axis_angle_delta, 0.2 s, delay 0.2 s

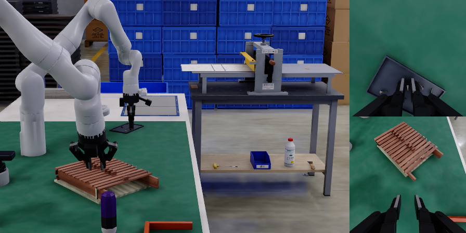R 389 -288 171, 0 50 -86, 100 0 0, 28. L 430 691 30, 0 0 -100, 3 -100 0, 11. Camera 584 -1731 669, 2 97 -24, 100 -2 0

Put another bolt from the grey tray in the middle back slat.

right position: 0.0 0.0 0.0
left position: 0.1 0.1 -0.2; rotation: 0.99 -0.11 0.05 0.2
